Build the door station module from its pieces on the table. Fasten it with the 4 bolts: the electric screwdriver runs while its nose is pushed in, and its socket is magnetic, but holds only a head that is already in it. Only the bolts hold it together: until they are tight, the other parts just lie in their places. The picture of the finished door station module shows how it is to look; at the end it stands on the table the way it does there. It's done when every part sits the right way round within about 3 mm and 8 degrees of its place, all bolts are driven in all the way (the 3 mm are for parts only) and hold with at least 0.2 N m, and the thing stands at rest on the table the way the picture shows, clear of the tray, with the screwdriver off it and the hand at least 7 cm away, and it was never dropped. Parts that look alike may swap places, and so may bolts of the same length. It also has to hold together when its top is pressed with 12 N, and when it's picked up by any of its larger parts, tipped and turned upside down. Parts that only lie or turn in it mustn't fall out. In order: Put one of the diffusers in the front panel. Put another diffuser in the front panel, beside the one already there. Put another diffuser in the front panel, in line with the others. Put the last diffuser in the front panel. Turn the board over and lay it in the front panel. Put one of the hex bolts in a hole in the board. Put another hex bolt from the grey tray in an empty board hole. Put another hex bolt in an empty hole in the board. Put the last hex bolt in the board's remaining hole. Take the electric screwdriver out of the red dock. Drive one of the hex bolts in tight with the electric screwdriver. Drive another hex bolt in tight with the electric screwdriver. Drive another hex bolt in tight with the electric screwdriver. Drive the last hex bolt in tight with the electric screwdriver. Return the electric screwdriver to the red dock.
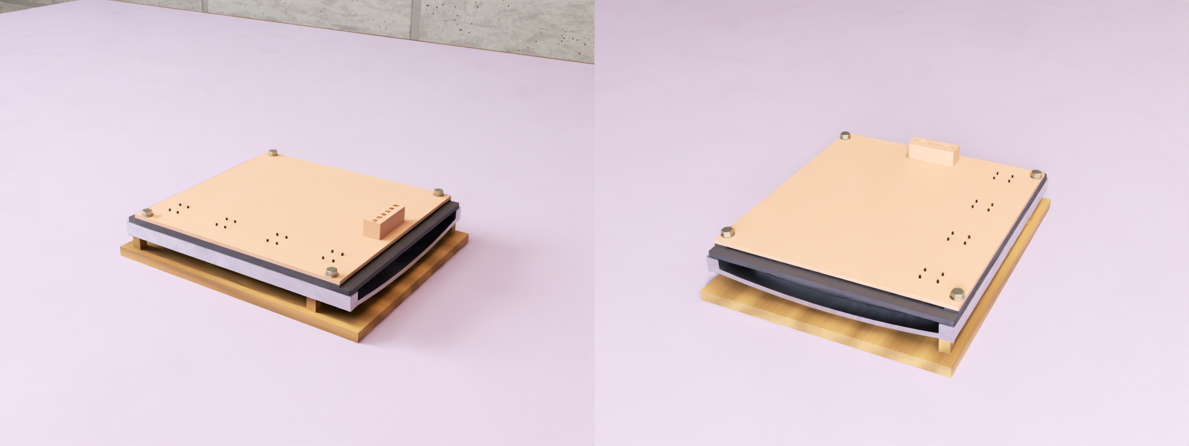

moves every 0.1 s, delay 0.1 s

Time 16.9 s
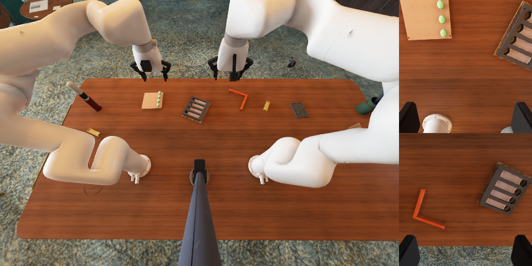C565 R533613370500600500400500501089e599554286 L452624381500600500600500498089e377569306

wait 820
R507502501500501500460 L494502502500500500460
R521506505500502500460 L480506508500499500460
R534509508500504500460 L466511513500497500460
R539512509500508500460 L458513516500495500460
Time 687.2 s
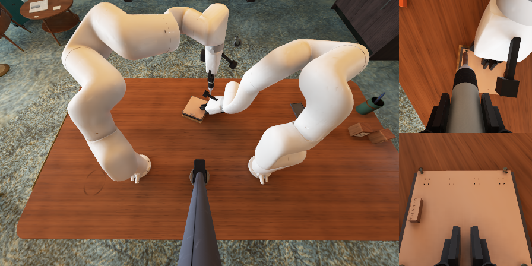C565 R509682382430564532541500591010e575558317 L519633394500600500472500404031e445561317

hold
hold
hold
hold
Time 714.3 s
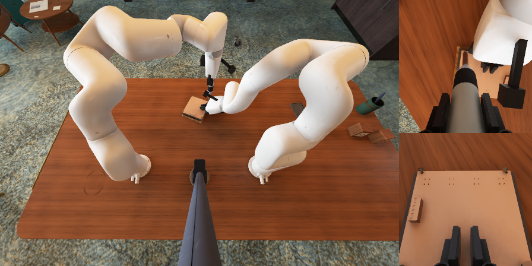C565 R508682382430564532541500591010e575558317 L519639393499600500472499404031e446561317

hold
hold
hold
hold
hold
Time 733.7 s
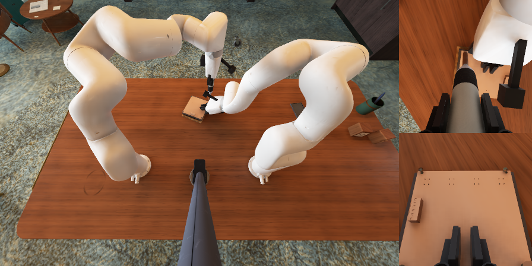C565 R508682382430564532541500591010e575558317 L519639393499600500472499404031e446561317

hold
hold
hold
hold
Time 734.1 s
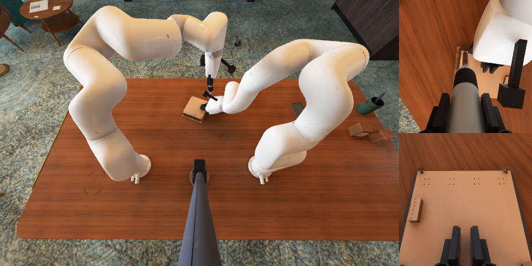C565 R508682382430564532541500591010e575558317 L519639393499600500472499404031e446561317

hold
hold
hold
hold
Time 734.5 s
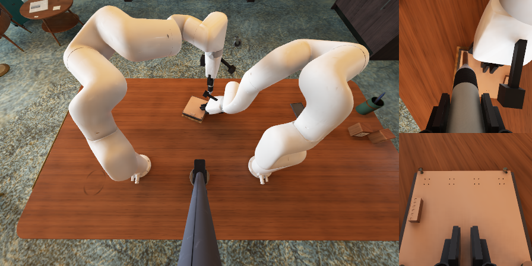C565 R508682382430564532541500591010e575558317 L519639393499600500472499404031e446561317

hold
hold
hold
hold
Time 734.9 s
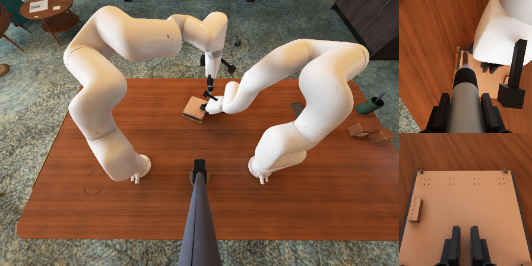C565 R508682382430564532541500591010e575558317 L519639393499600500472499404031e446561317

hold
hold
hold
L500494501
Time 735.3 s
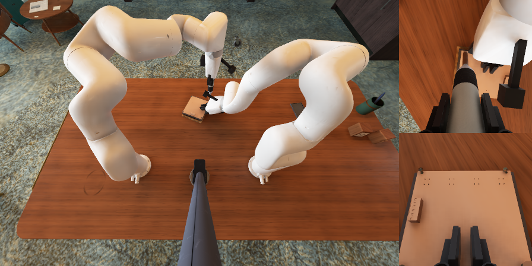C565 R508682382430564532541500591010e575558317 L519639393499600500472499404031e446561317

L500488501
L501484502
L501486501
L501492500
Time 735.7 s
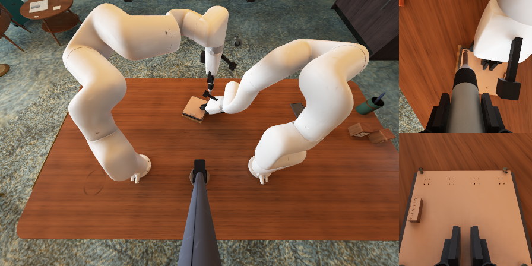C565 R508682382430564532541500591010e575558317 L519634394500600500472500404031e445561317

L500497500
hold
hold
hold
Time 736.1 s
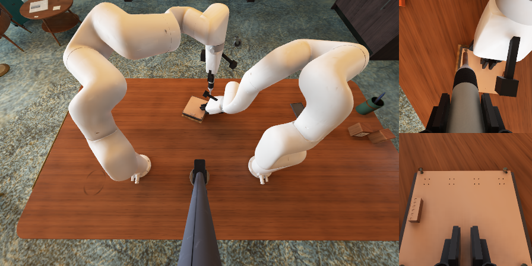C565 R508682382430564532541500591010e575558317 L519633394499600499472499404031e446561317

hold
hold
hold
hold
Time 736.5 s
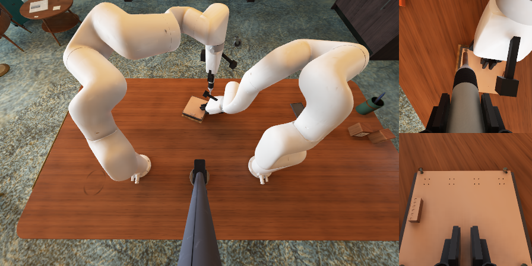C565 R508682382430564532541500591010e575558317 L519633394499600500472499404031e446561317

hold
hold
hold
hold
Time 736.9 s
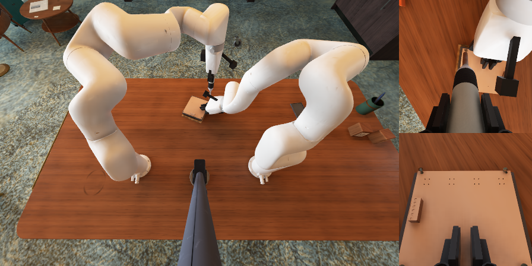C565 R508682382430564532541500591010e575558317 L519633394499600500472499404031e446561317

hold
hold
hold
hold
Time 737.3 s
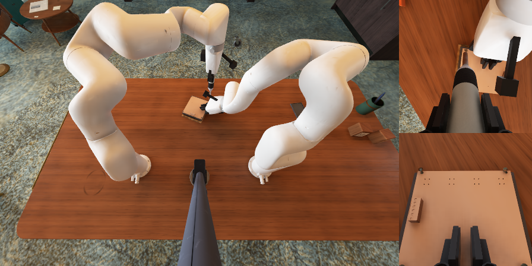C565 R508682382430564532541500591010e575558317 L519633394499600500472499404031e446561317

hold
hold
hold
hold
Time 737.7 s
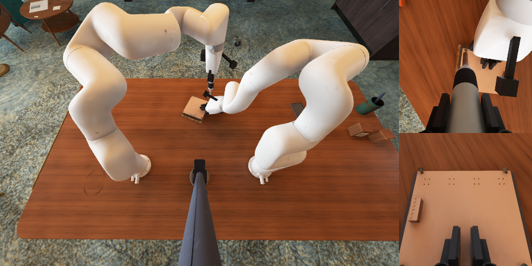C565 R508682382430564532541500591010e575558317 L519633394499600500472499404031e446561317

hold
hold
hold
hold
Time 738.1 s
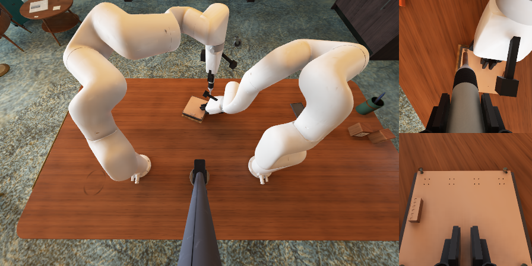C565 R508682382430564532541500591010e575558317 L519633394499600500472499404031e446561317

hold
hold
hold
hold
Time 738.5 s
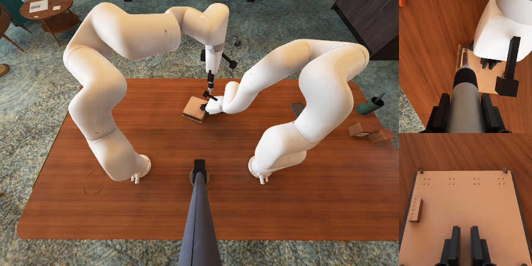C565 R508682382430564532541500591010e575558317 L519633394499600500472499404031e446561317

hold
hold
hold
hold
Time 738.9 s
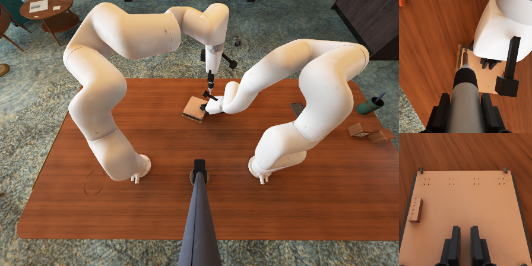C565 R508682382430564532541500591010e575558317 L519633394499600500472499404031e446561317

hold
hold
hold
hold
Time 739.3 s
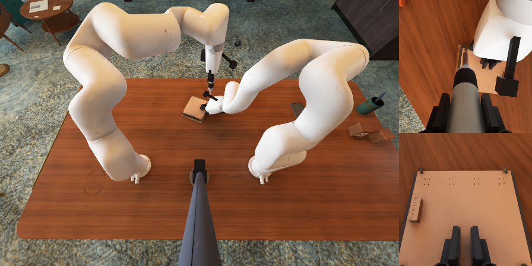C565 R508682382430564532541500591010e575558317 L519633394499600500472499404031e446561317

hold
hold
hold
hold
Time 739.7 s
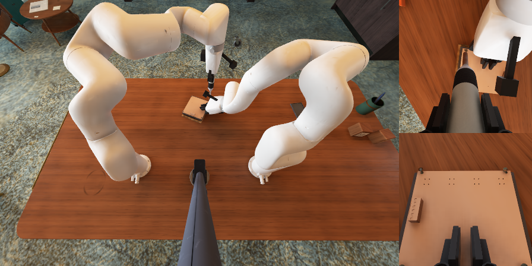C565 R508682382430564532541500591010e575558317 L519633394499600500472499404031e446561317

hold
hold
hold
hold
hold
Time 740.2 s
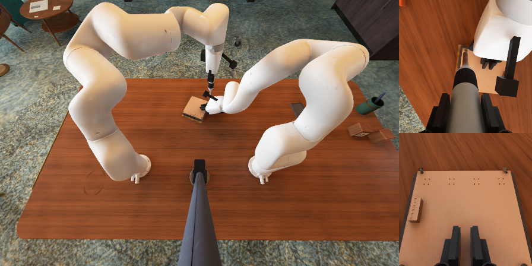C565 R508682382430564532541500591010e575558317 L519633394499600500472499404031e446561317

hold
hold
hold
hold
hold
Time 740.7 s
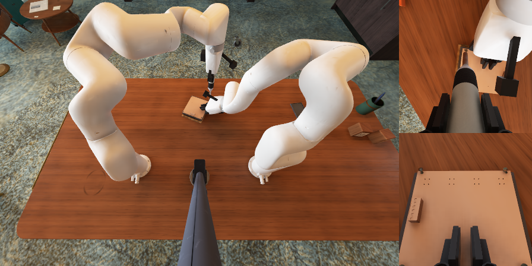C565 R508682382430564532541500591010e575558317 L519633394499600500472499404031e446561317

hold
hold
hold
hold
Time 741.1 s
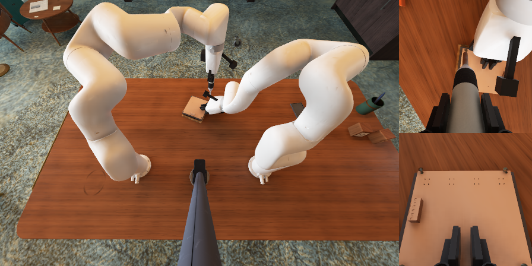C565 R508682382430564532541500591010e575558317 L519633394499600500472499404031e446561317

hold
hold
hold
hold
hold
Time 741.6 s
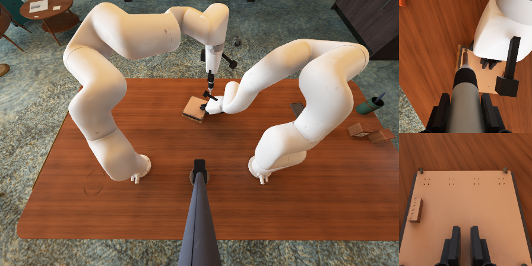C565 R508682382430564532541500591010e575558317 L519633394499600500472499404031e446561317

hold
hold
hold
hold
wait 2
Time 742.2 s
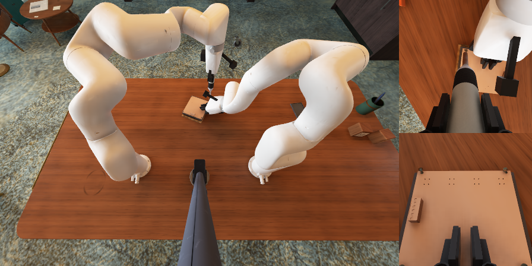C565 R508682382430564532541500591010e575558317 L519633394499600500472499404031e446561317

hold
hold
hold
hold
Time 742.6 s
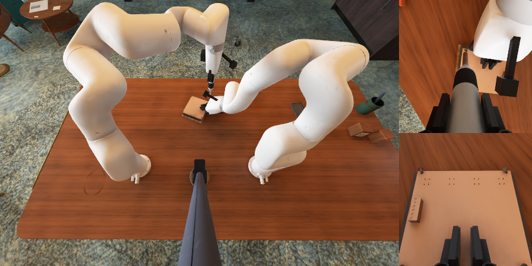C565 R508682382430564532541500591010e575558317 L519633394499600500472499404031e446561317

hold
hold
hold
hold
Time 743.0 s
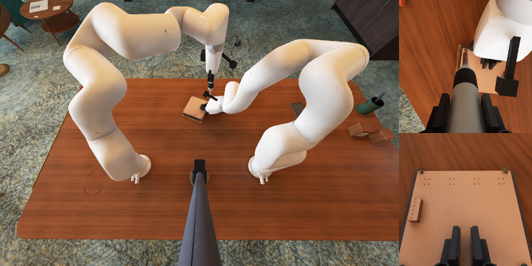C565 R508682382430564532541500591010e575558317 L519633394499600500472499404031e446561317

hold
hold
hold
hold
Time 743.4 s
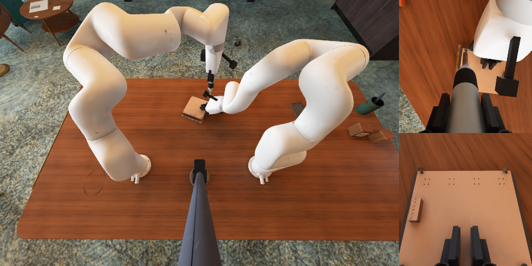C565 R508682382430564532541500591010e575558317 L519633394499600500472499404031e446561317

hold
hold
hold
hold
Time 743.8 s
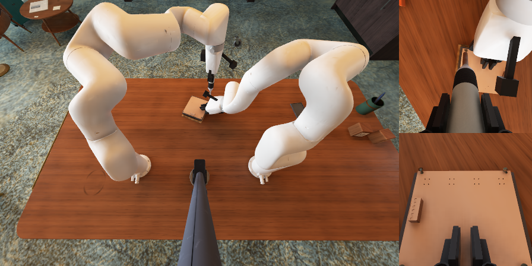C565 R508682382430564532541500591010e575558317 L519633394499600500472499404031e446561317

hold
hold
hold
hold
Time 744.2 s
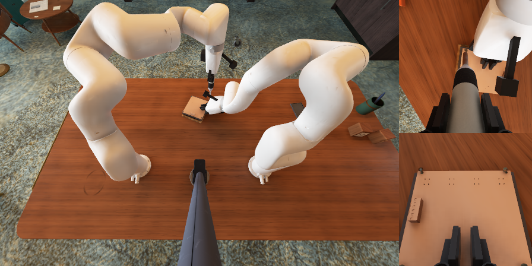C565 R508682382430564532541500591010e575558317 L519633394499600500472499404031e446561317

hold
hold
hold
hold
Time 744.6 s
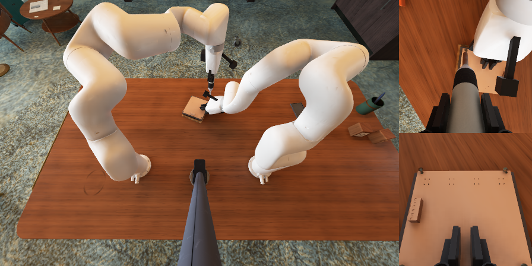C565 R508682382430564532541500591010e575558317 L519633394499600500472499404031e446561317

hold
hold
hold
hold
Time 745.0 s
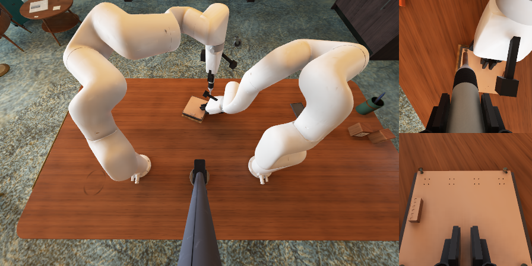C565 R508682382430564532541500591010e575558317 L519633394499600500472499404031e446561317

hold
hold
hold
hold
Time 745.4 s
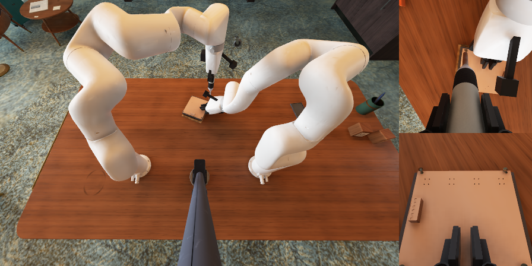C565 R508682382430564532541500591010e575558317 L519633394499600500472499404031e446561317

hold
hold
hold
hold
hold
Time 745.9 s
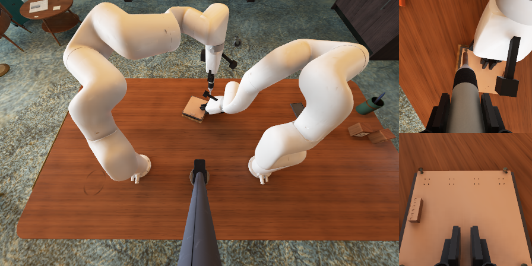C565 R508682382430564532541500591010e575558317 L519633394499600500472499404031e446561317

hold
hold
hold
hold
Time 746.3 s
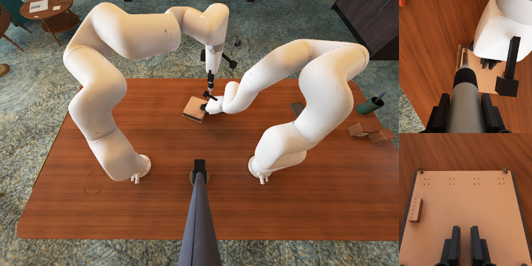C565 R508682382430564532541500591010e575558317 L519633394499600500472499404031e446561317

hold
hold
hold
hold
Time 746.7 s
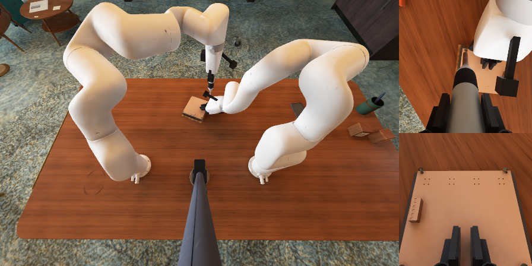C565 R508682382430564532541500591010e575558317 L519633394499600500472499404031e446561317

hold
hold
hold
hold
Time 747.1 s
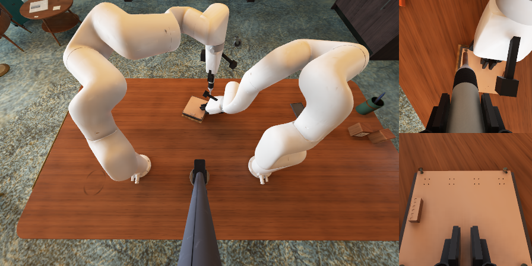C565 R508682382430564532541500591010e575558317 L519633394499600500472499404031e446561317

L500500500
L500505499
L499511499
L499514499
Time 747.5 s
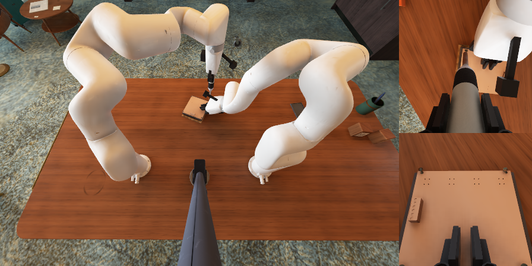C565 R508682382430564532541500591010e575558317 L519634394499600500472499404031e445561317

L499512499500500499500
L500506499
L500501500
hold
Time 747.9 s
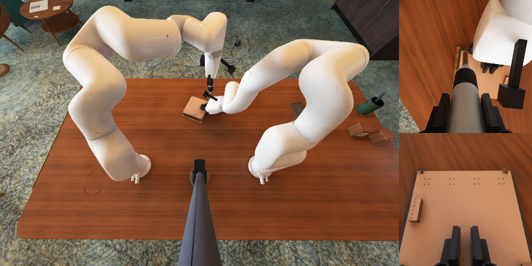C565 R508682382430564532541500591010e575558317 L519639393500600499472499404031e445561317

hold
hold
hold
hold
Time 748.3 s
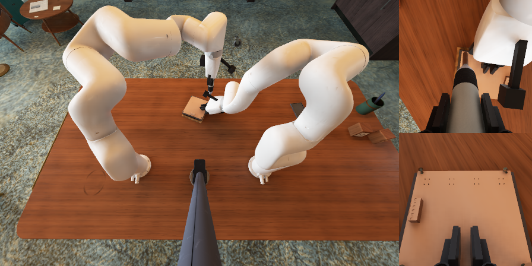C565 R508682382430564532541500591010e575558317 L519639393500600500472500404031e445561317

hold
hold
hold
hold
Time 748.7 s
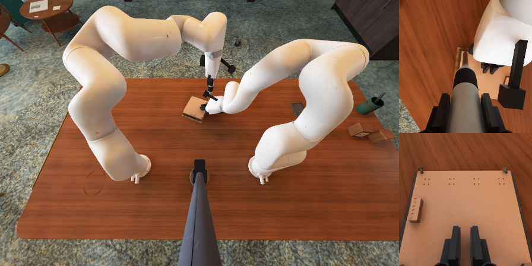C565 R508682382430564532541500591010e575558317 L519639393500600499472500404031e445561317

hold
hold
hold
hold
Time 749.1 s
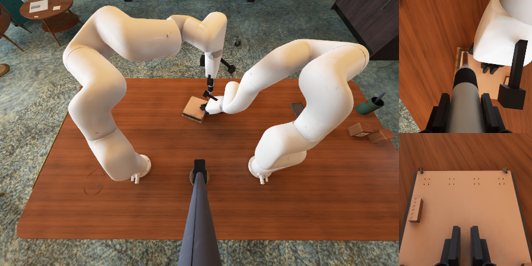C565 R508682382430564532541500591010e575558317 L519639393500600499472500404031e445561317

hold
hold
hold
hold
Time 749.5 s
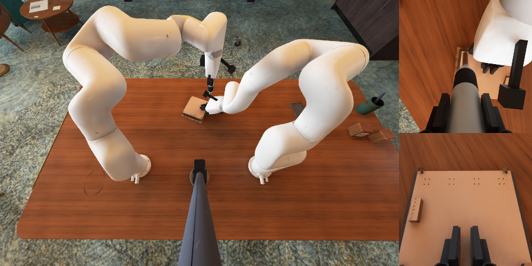C565 R508682382430564532541500591010e575558317 L519639393500600499472500404031e445561317

hold
hold
hold
hold
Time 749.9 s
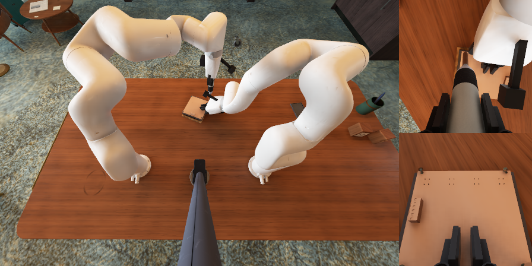C565 R508682382430564532541500591010e575558317 L519639393500600499472500404031e445561317

hold
hold
hold
hold
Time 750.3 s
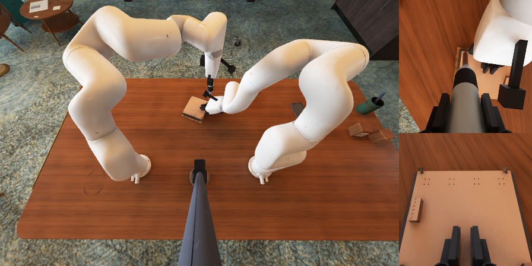C565 R508682382430564532541500591010e575558317 L519639393500600499472500404031e445561317

hold
hold
hold
hold
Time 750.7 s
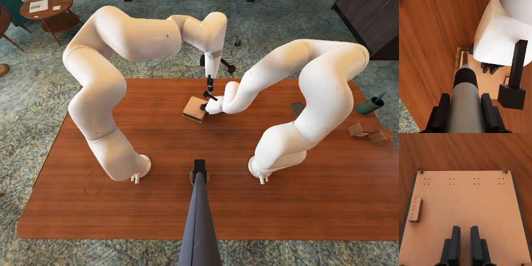C565 R508682382430564532541500591010e575558317 L519639393500600499472500404031e445561317

hold
hold
hold
hold
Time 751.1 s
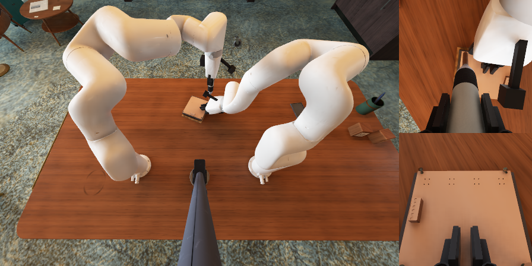C565 R508682382430564532541500591010e575558317 L519639393500600499472500404031e445561317

hold
hold
hold
hold
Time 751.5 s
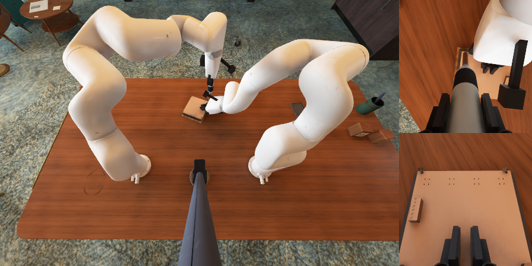C565 R508682382430564532541500591010e575558317 L519639393500600499472500404031e445561317

hold
hold
hold
hold
